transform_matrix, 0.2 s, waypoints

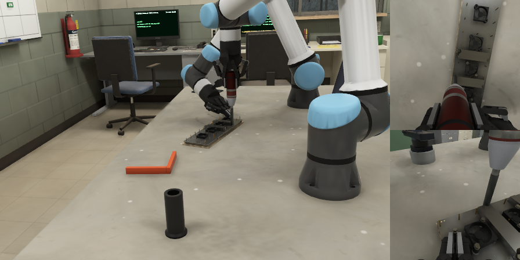R 380 -145 36, -66 56 -50, 65 76 0, 2. L 353 -48 186, 0 -1 -100, 98 -17 0, 36. Camera 209 1367 463, 19 -93 -31, -98 -18 -5
right matrix: -0.378 0.647 -0.662 0.380 0.323 0.762 0.561 -0.145 0.868 -0.001 -0.497 0.036; gripper: 0.002
left matrix: 0.174 0.985 -0.002 0.353 0.985 -0.174 -0.010 -0.048 -0.011 0.000 -1.000 0.186; gripper: 0.036

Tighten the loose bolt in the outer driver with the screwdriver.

right matrix: -0.379 0.645 -0.663 0.379 0.325 0.764 0.557 -0.145 0.866 -0.004 -0.499 0.034; gripper: 0.001
left matrix: 0.175 0.985 -0.004 0.353 0.985 -0.175 -0.007 -0.047 -0.008 -0.003 -1.000 0.182; gripper: 0.027
